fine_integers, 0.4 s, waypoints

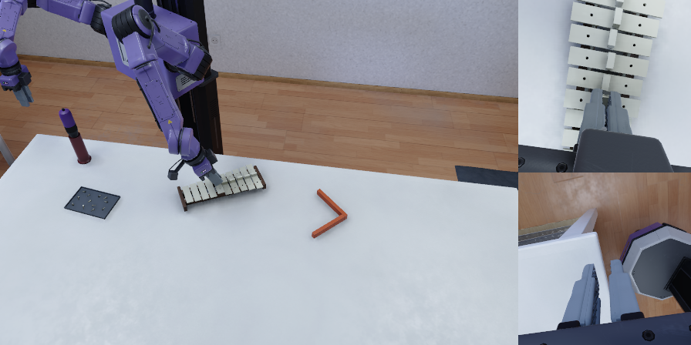R 472 -222 141, 0 0 -100, -87 -49 0, 16. L 269 516 60, -36 22 -91, 50 87 2, 7. Base. Camera 885 1217 1040, -53 -45 -72, -64 77 -1
47224,-22182,14127,-27117,15833,-4,1572,26917,51616,6010,-6974,-26253,-1774,678,0,0,0

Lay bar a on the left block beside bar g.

47184,-22196,14140,-27135,15868,15,1572,26917,51683,4883,-6974,-26254,-1774,438,0,0,3
